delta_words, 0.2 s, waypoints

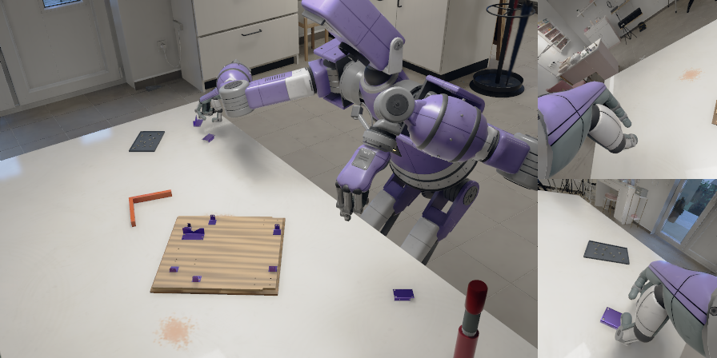R -269 917 1806, -12 96 -24, -88 1 47, 14, tips 17 26 105, 18 66 105, 6 44 73, -10 40 65. L 129 664 888, 0 100 0, 67 0 74, 5, tips 15 -32 124, 15 -62 125, 7 -44 74, -10 -41 66. Base. Camera 983, -3 55 84, 100 6 0

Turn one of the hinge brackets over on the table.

R down 14 tipaway 0 open 11t500493501i498508502m500500501r500500502 L right 0 close 1t500501500i500500500m500500500r500500500 B500500500
